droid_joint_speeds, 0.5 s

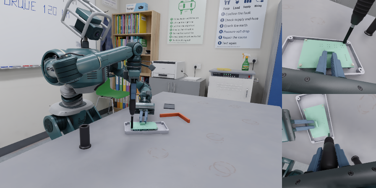R joints 93 33 -76 105 -84 105 37, 424 -114 186, -1 0 -100, 58 -81 -1, 31. L joints 39 39 -64 114 -124 31 -5, 434 -24 35, 36 -83 -43, -92 -39 0, 12. Torso joints 282. Base. Camera 856 -839 379, -46 86 -22, 88 48 2

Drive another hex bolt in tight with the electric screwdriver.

[0.00, 0.00, 0.00, 0.01, 0.00, 0.00, 0.01, 1.00, 0.00, 0.00, 0.00, 0.00, 0.00, 0.00, 0.00, 0.89, 0.000, 0.000, 0.000, 0.000]
